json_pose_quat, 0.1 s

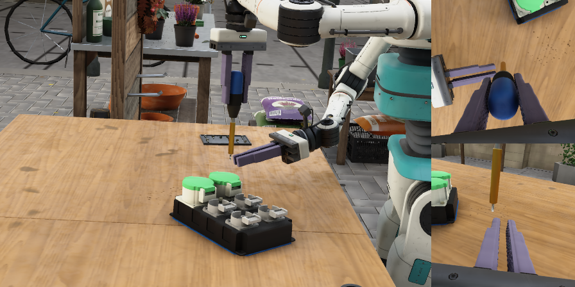R 461 57 828, 84 49 -22, 49 -87 -4, 11. L 482 90 994, 0 2 -100, 86 51 1, 36. Base. Camera 337 1789 1363, 10 -96 -27, -99 -12 6
{"right": {"position": [0.461, 0.057, 0.828], "rotation": [0.176, -0.758, -0.187, -0.599], "gripper": 0.011}, "left": {"position": [0.482, 0.090, 0.994], "rotation": [0.005, -0.496, -0.868, -0.007], "gripper": 0.036}, "base": [0.000, 0.000, 0.000]}

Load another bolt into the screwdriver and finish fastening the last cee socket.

{"right": {"position": [0.461, 0.035, 0.833], "rotation": [0.200, -0.788, -0.155, -0.561]}, "left": {"position": [0.493, 0.127, 1.013], "rotation": [0.017, -0.507, -0.861, -0.027], "gripper": 0.000}}
